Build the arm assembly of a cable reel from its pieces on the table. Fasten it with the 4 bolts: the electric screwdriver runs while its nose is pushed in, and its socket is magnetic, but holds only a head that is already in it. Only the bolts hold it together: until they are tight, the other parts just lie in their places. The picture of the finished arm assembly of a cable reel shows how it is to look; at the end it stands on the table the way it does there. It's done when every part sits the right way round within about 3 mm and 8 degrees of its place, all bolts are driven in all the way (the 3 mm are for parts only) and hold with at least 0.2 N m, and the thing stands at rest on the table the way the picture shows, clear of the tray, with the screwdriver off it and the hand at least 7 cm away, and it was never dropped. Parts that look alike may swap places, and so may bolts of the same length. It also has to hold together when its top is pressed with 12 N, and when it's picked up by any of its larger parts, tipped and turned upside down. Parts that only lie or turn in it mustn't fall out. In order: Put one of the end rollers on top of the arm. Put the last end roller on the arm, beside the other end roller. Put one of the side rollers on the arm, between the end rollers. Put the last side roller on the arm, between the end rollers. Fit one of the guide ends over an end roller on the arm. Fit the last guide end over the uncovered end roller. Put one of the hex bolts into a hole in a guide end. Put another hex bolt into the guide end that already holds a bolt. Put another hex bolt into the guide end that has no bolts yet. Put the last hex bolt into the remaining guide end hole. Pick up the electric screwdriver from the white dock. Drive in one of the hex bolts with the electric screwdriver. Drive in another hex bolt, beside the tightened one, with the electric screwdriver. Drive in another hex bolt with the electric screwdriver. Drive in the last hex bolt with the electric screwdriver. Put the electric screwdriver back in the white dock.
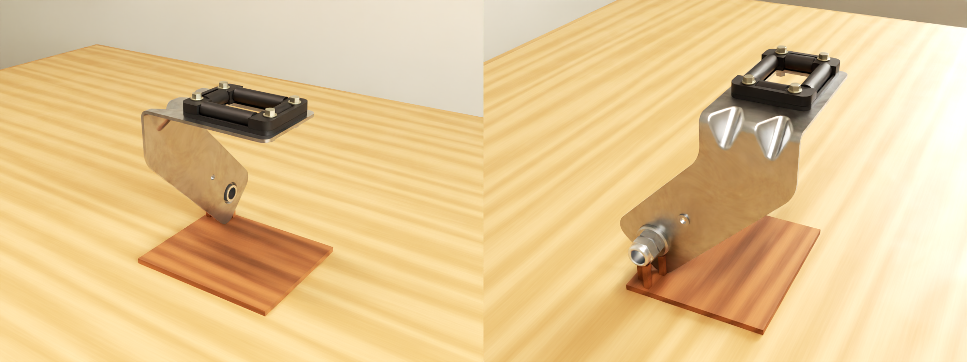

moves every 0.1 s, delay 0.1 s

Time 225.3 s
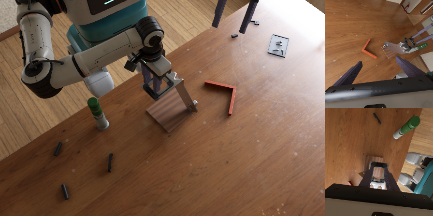C563 R493715381499600500432499574038e424661353 L563713442475578442415454475128e554661551

L523535542520502490500e503507498
L522530540519501492500e502508498
L521522537517500492500e503505498
L518518535516500493500
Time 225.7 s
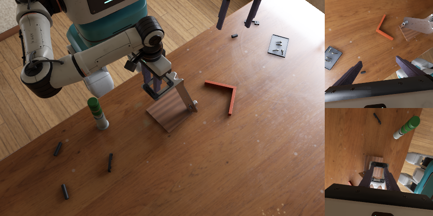C563 R493715381499600500432499574038e424661353 L573729460486594469409476468128e554664550

L517512530514500493500e502504498
L514512527513500495500
L512508521510499496500e502505498
Re499495500 L510505517507499496500
